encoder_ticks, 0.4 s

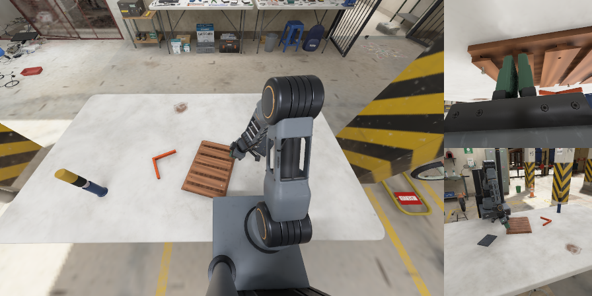R joints -4 33 129 68 21 -133, 421 90 42, 12 35 -93, -96 29 -2, 6. Torso joints 478. Base. Camera 10 164 733, 55 -2 -83, -3 -100 0
2003,2423,3518,2816,2291,530,6,478,0,0,2048

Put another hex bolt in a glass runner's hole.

2004,2431,3515,2827,2288,517,0,478,0,0,2048
